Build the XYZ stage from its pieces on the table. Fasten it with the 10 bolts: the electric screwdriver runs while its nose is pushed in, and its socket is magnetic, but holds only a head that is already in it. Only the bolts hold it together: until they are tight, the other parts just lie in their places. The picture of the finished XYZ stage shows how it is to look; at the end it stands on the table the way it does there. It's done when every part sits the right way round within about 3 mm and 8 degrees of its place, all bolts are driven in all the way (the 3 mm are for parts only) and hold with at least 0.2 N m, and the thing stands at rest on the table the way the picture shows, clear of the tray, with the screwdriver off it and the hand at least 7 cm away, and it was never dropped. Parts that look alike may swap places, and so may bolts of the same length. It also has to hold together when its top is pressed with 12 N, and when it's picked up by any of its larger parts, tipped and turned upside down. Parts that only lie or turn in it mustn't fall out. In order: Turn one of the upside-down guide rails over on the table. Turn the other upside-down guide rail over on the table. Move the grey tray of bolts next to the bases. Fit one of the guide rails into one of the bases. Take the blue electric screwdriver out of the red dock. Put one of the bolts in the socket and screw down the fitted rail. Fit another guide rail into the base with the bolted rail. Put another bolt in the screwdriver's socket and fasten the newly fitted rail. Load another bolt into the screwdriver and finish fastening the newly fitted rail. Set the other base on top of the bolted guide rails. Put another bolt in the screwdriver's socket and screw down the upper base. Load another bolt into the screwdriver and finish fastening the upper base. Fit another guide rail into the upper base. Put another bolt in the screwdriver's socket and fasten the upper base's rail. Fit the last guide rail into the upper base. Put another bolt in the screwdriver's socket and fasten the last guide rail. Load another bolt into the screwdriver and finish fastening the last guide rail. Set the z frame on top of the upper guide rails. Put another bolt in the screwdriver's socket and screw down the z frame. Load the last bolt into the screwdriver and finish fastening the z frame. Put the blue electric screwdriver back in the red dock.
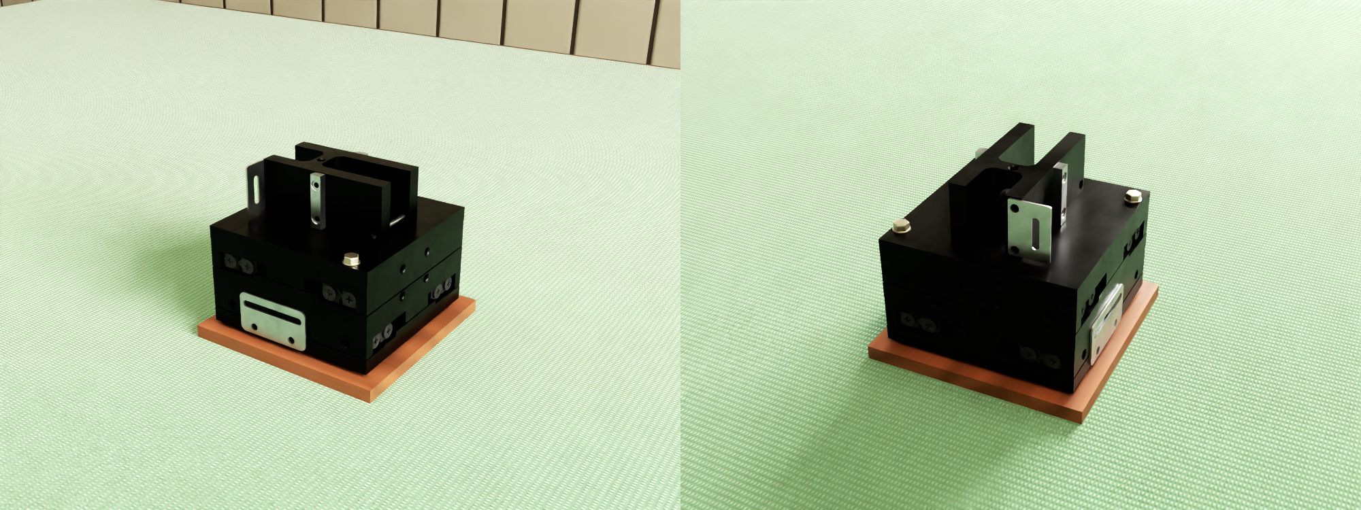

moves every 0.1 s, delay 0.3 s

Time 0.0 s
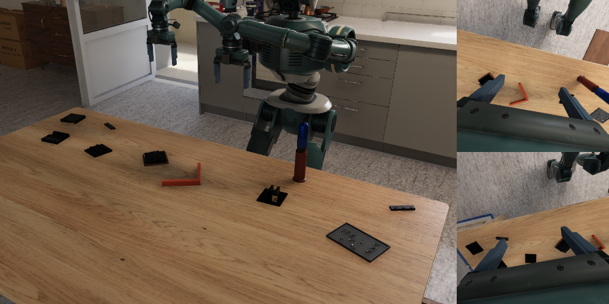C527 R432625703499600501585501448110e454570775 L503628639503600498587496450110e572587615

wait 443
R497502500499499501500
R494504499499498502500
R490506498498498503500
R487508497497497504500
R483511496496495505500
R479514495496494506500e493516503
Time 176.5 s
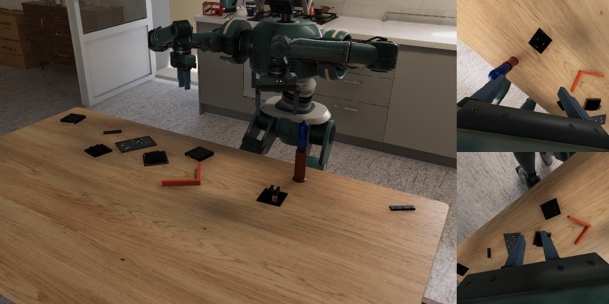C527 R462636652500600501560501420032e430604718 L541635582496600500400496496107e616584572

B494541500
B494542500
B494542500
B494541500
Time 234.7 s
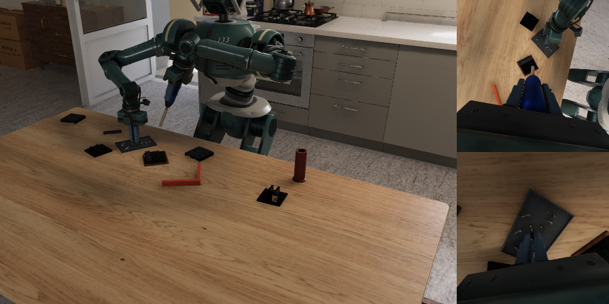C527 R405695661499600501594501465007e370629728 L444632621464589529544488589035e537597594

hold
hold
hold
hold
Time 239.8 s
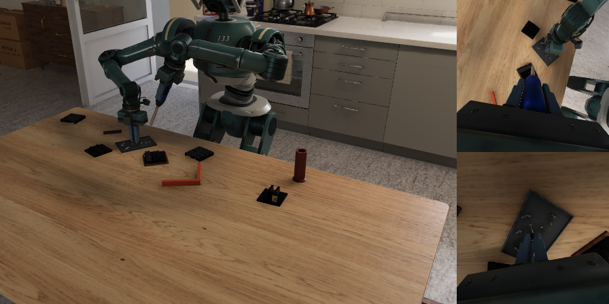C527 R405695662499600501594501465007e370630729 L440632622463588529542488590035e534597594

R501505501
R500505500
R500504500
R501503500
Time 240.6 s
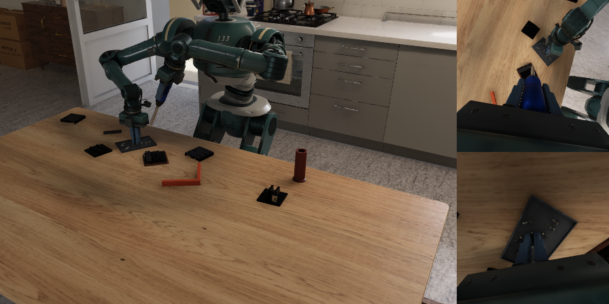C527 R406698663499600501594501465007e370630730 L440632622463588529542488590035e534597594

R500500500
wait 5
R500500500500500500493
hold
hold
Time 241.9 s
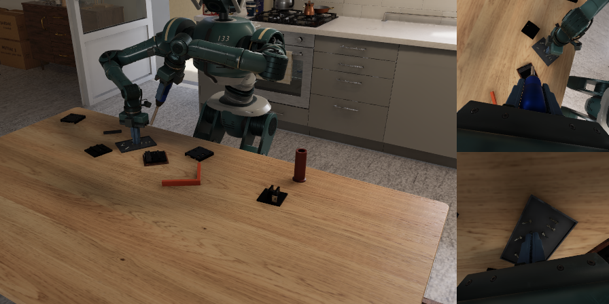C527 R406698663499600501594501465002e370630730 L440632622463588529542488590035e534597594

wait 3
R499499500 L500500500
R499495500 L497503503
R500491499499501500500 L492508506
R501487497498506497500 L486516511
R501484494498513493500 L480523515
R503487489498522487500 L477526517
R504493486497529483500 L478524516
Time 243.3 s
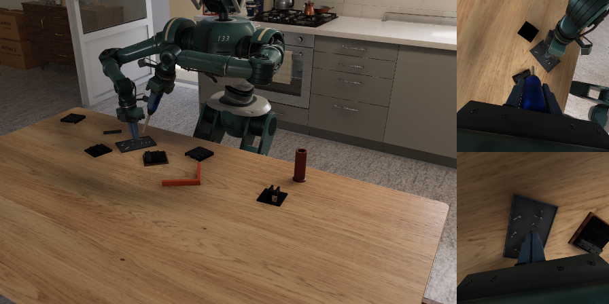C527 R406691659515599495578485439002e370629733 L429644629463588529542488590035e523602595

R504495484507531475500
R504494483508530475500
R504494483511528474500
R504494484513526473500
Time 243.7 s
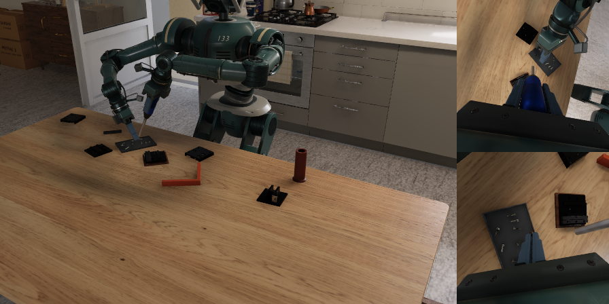C527 R408688650545587483525469408002e371632736 L426648631462588529542488590035e520603596

R504494485514524473500
R504494486513521475500
R503495489510515481500
R501497493507509487500
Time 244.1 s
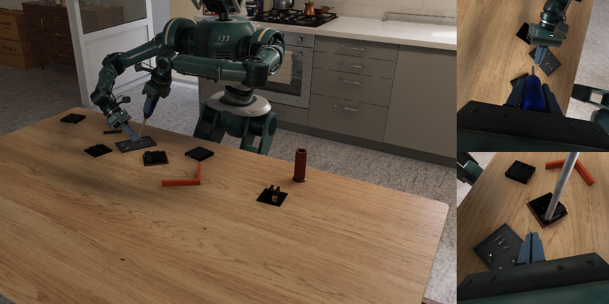C527 R409686644565572475482483403002e372636735 L426647631462588529542488590035e520603596

R500498497504504494500
hold
R500500500
hold
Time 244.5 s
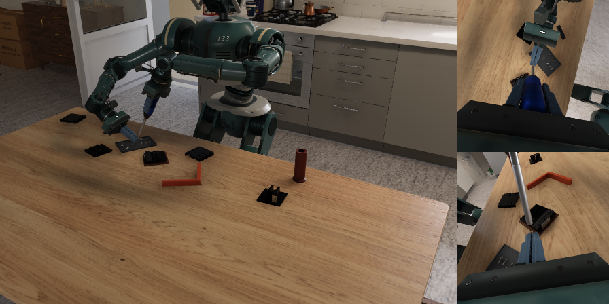C527 R410684639577555468457508410002e374640732 L426647631462588529542488590035e520603596

hold
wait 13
L499501500
L496504501
L495506502
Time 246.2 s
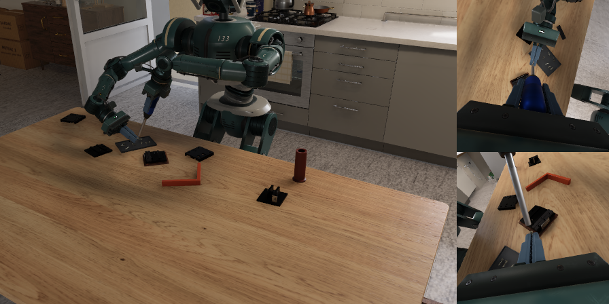C527 R410684639577555468457508410002e374639732 L426647631462588529542488590035e520603596

R500499500 L496504502
L497502501
L498502501
L499502501498506502500
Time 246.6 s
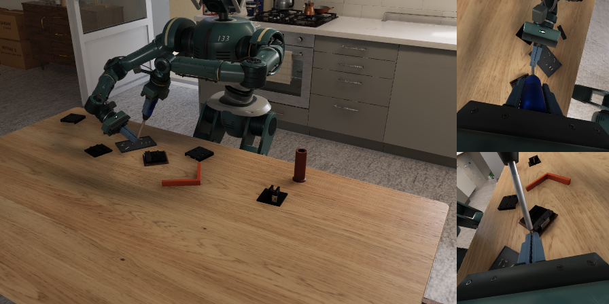C527 R410684639577555468457508410002e374639732 L425649632463588529542488590035e519604596

L499501501492517505500
L499499501488526508500
L500500502487529509500
L501500501487530509500
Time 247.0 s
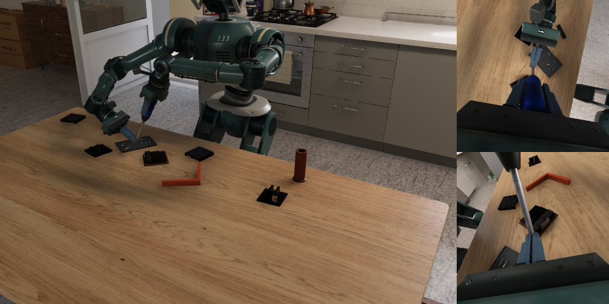C527 R410684639577555468457508410002e374639732 L424651632463588529548491588035e518605596

L501500500487530509500
L500500499487530509500
L500500499487530509500
L500499500487530509500
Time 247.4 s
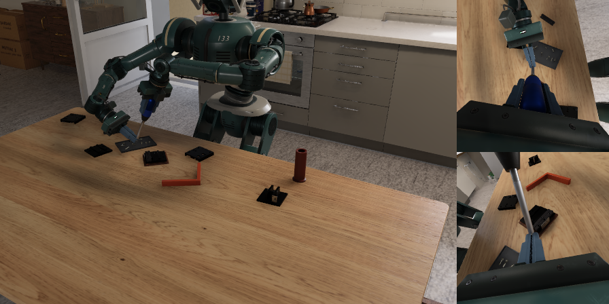C527 R410684639577555468457508410001e374639732 L424651632464589528582517554035e518606596

L500499501487530509500e499499500
Re499498500 L500500501487530509500
L500500501487530509500
L500500501487530509500
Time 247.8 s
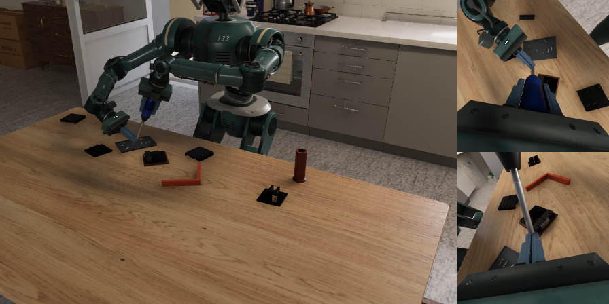C527 R410684639577555468457508410002e374640733 L425651632464590526593534510035e518607596

L500501501487530509500
L500501500489524508500
L500500500495513504500
hold
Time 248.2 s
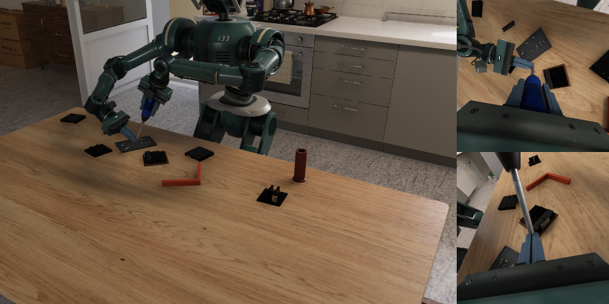C527 R410684639577555468457508410002e373639732 L425651632464590524582543463035e518608596

L499500501500500500500
hold
L500500501
hold
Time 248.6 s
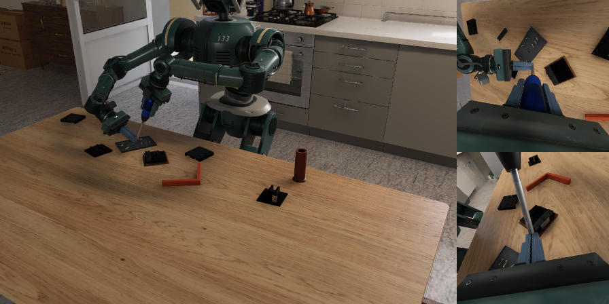C527 R410684639577555468457508410001e373639732 L425651632464590524576543451035e518608596

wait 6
R501500500
R501501501500500499514 L501500500
R501500501500500499508
R500500500 L500499500
hold
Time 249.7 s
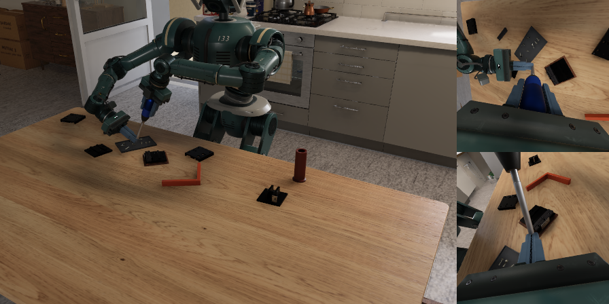C527 R410684639577555468457508410001e374639732 L425651632464590524576543451035e518608596

hold
hold
hold
hold
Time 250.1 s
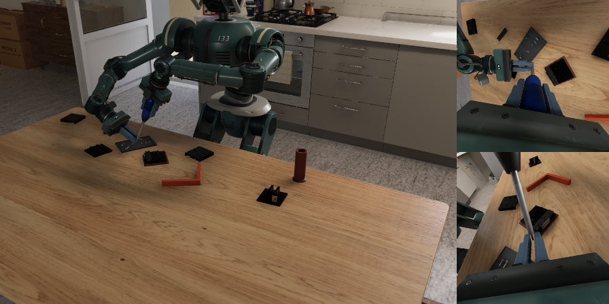C527 R410684639578554468457509410009e374639732 L425651632464590524576544452035e518608596

hold
hold
hold
hold
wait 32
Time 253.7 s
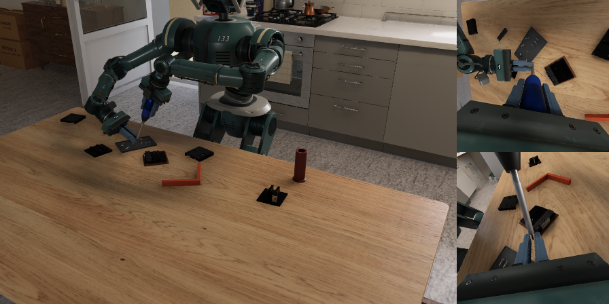C527 R410684639578554468457509410009e374639732 L425651632464590524576544452035e518608596

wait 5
R499499501 L501497499
R497498502 L502495499
R495497503 L502493497498500497500
R494496503 L502492495495500492500
R498497501499500500500 L500495494490500485500
R505500498 L498500493485500479500
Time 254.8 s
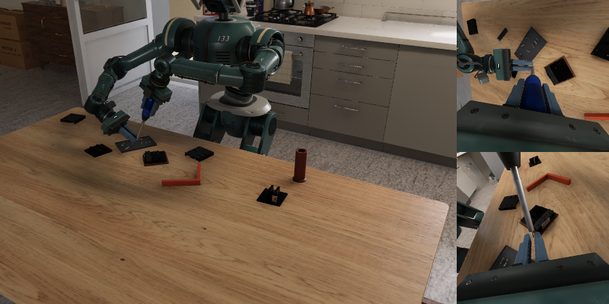C527 R409684640578554468457509410009e373639733 L425650631465591523577542451035e518607596

R519504492497499498500 L497504494485500478500
R532507487495498497500 L497506495487500481500
R538509484494498497500 L498506496491500488500
R536510485494499498500 L499504498496500495500
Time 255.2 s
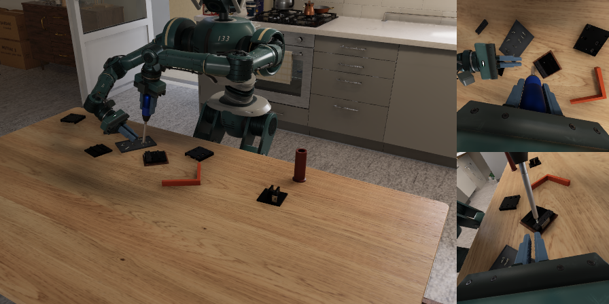C527 R410683640578554468457508410009e373638733 L425649629488599508583515447035e508600600

R525510489496499498500 L500503499499500499500
R512509494
R503506498499500500500
hold
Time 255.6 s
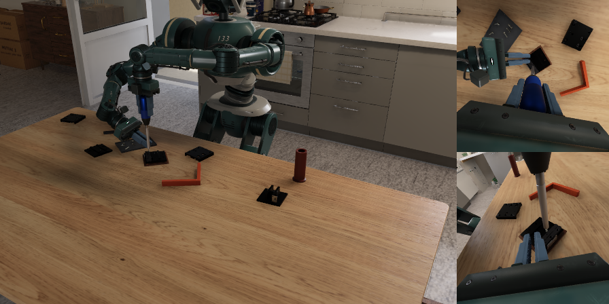C527 R426688633581547466460502408009e378646728 L425652627503600498584497446035e497596607

hold
hold
hold
hold
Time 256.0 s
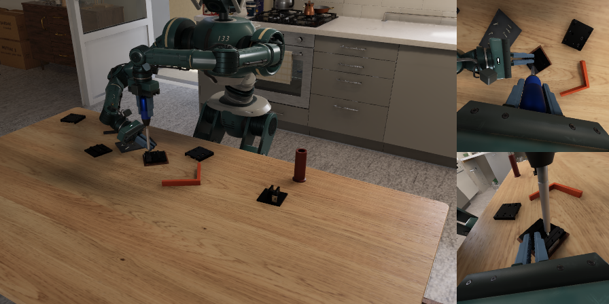C527 R426689632581547465460501408009e378647727 L425652627503600498584497446035e497596607

hold
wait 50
R500502500 L500500500
R499504500 L500502500
R500505500 L500504500
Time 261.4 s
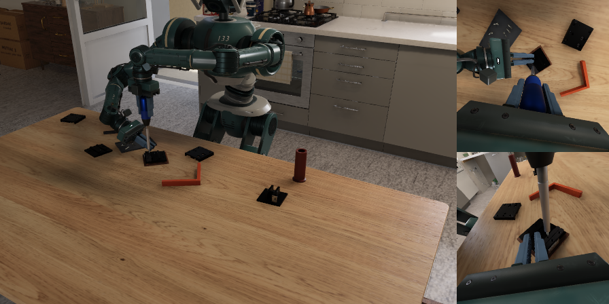C527 R426689632581547465460501408009e378647727 L425652627503600498584497446035e497596607

R500504500 L501504500
R500503500 L501503500
R499503501 L500502500
L500502500
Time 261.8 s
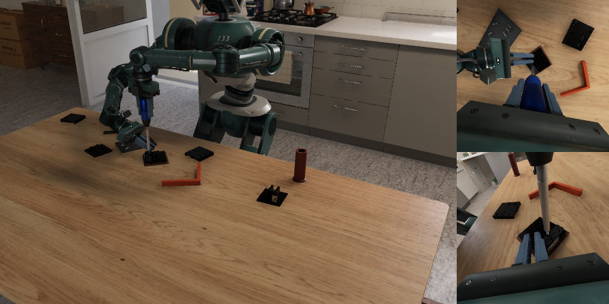C527 R426691632581547465460501408009e379648727 L425654627503600498584497446035e497597607

hold
L500501500
hold
hold
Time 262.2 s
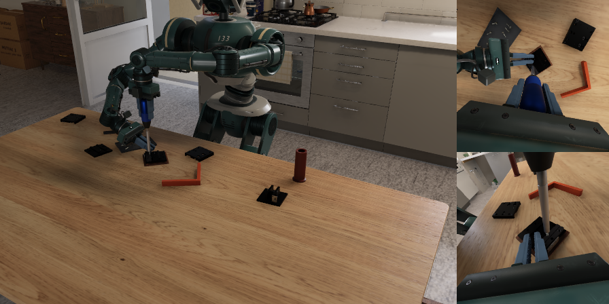C527 R426691632581547465460501408009e379648727 L425655627503600498584497446035e497598607

L500500500
hold
L500500500
hold
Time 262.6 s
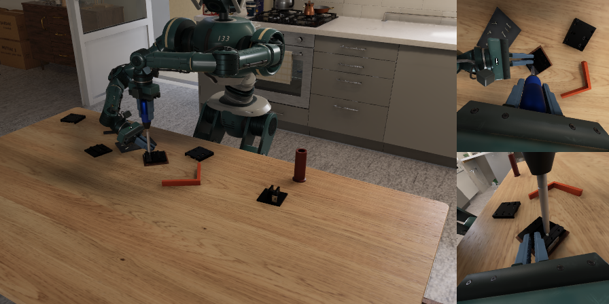C527 R426691632581546465460501408009e379648727 L425655627503600498584497446035e497598607

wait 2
L500501500
L500503500
L500505500500501500500
L500506500
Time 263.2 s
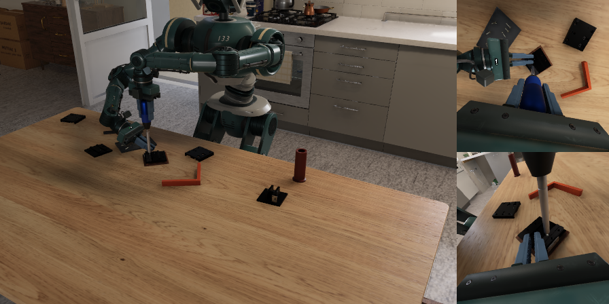C527 R426691632581546465460501408009e379648727 L425656627503600498584497446035e497598607

L500506500500501500500
R500503500 L500507500
hold
L500504500500501500500
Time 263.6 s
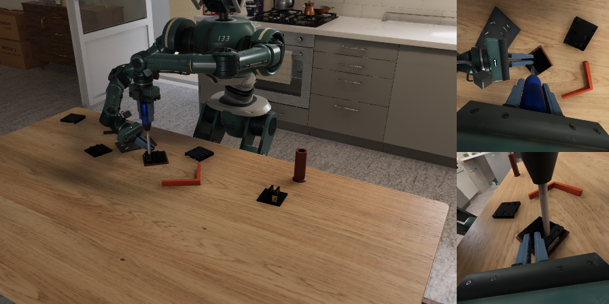C527 R426691633581547465460501408009e379648727 L425658627502600498584497445035e497599607

L500504500
L499505500
hold
L500505500500501500500
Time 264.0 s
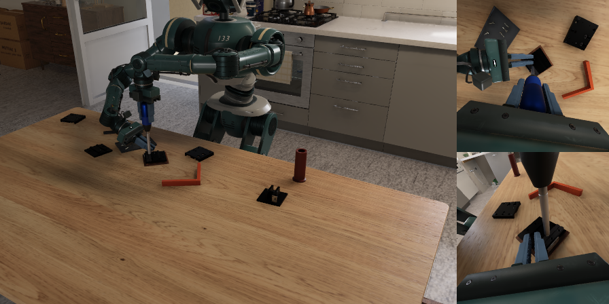C527 R426691632581547465460501408009e379648727 L425658627502600497583497444035e497599607

L500505500
L500505499501501500500
hold
L500505500500501500500
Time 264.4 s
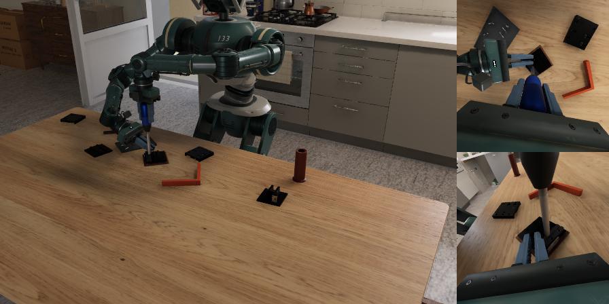C527 R426691632581547465460501408009e379648727 L425658627503600497582496443035e496599607

hold
L500506500500501500500
hold
hold
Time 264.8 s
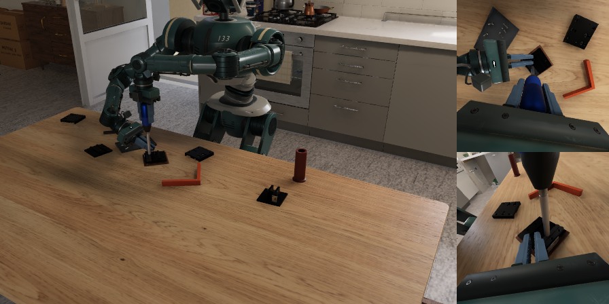C527 R426691632581547465460501408009e379648727 L425658627503600497582496443035e496600607

hold
L500505500500501500500
hold
hold
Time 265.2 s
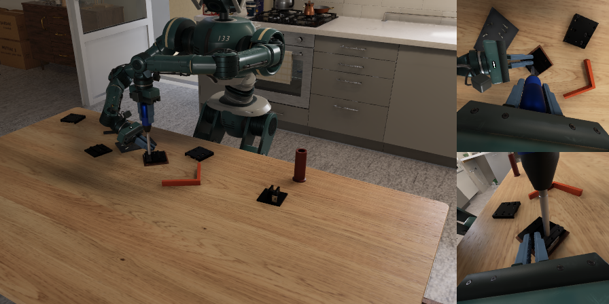C527 R426691632581547465460501408009e379648727 L425659627503600497581496442035e496600607

L500505499501501500500
hold
hold
L500506500500501500500
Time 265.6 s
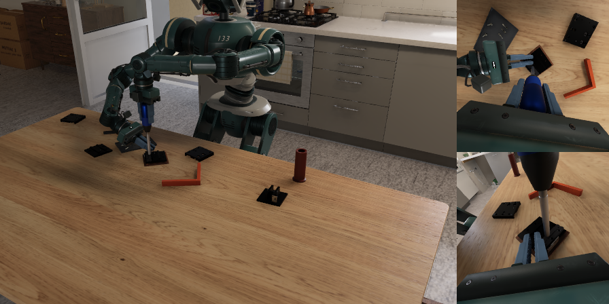C527 R426691632581547465460501408009e379648727 L425659627502600497581496441035e497600607

hold
hold
L499505500500501500500
hold
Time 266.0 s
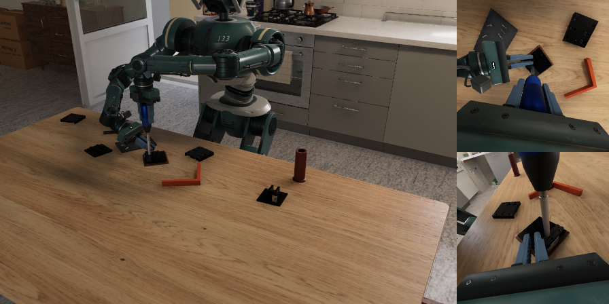C527 R426691632581547465460501408009e379648727 L425659627502600498580497440035e497600606

L500506500
L500506500500501500500
hold
L500505499
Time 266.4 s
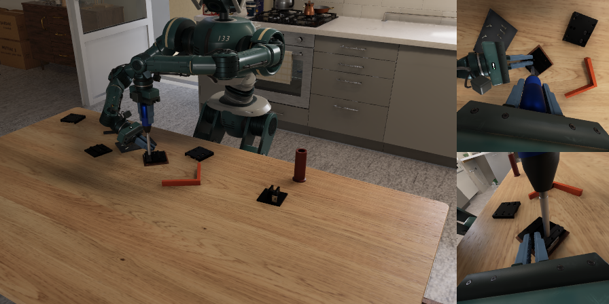C527 R426691632581547465460501408009e379648727 L425659627503600497579496439035e496600607

L500505499501501500500
hold
L500506500
L500506500500501500500
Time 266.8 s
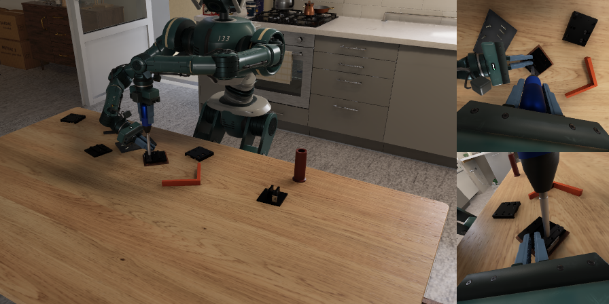C527 R426691632581547465460501408009e379648727 L425659627503600497579496439035e496600607

hold
hold
hold
L500506500500501500500
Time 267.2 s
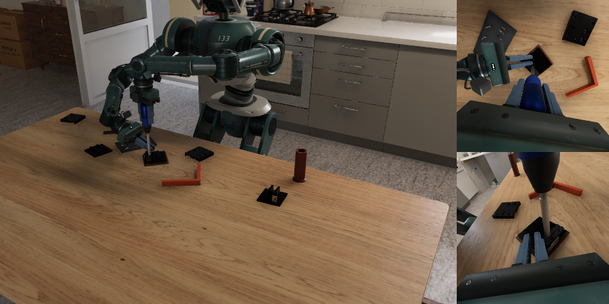C527 R426691632581547465460501408009e379648727 L425659627502600498578497437035e496600607

hold
hold
L500506500500501500500
hold
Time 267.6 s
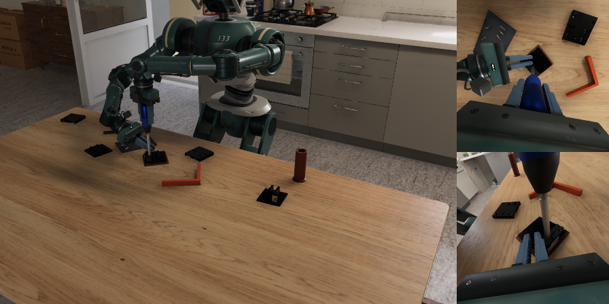C527 R426691632581547465460501408009e379648727 L425660627502600497577496437035e496600607

R500500500500500500500 L500500499500500500500
hold
hold
L500503500
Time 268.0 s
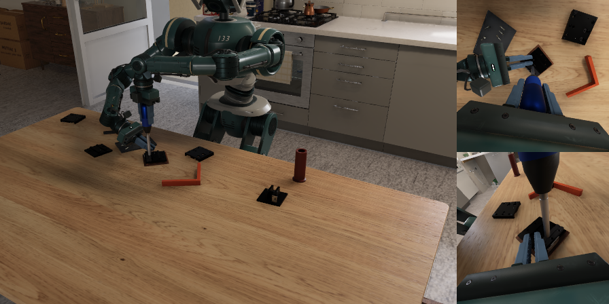C527 R426691632581546465460501408009e379648727 L425659627502600497577496437035e496600607

hold
hold
hold
hold
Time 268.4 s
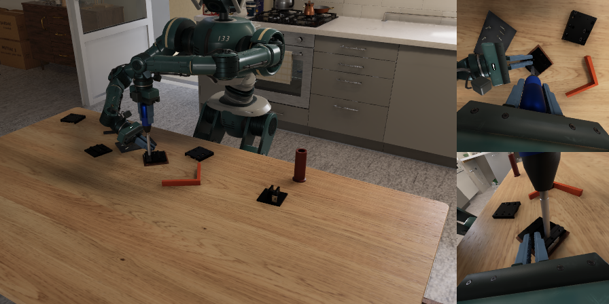C527 R426691632581547465460501408009e379648727 L425659627503600498578497437035e497600606

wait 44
R500501500 L500502500
L500501500500499500500
R500502500 L500499500500497500500
L500496500500494500500
L500491500500493500500
L504484498501490501500
L510479494502486502500
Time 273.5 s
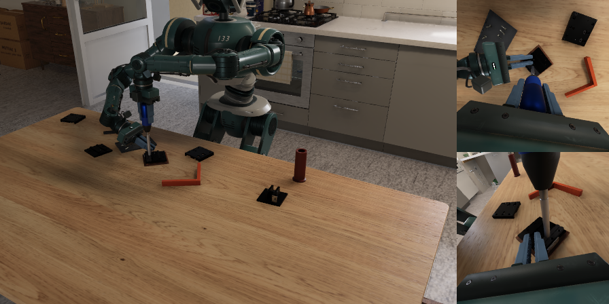C527 R426691632581546465460500408009e379648727 L425659627503600498579496439035e496600607

R500498500 L520480487503481503500
R499492500 L529482481505474505500
R498484502501500501540 L537485477507468506500
R495479507501500503540 L541487475509465506500
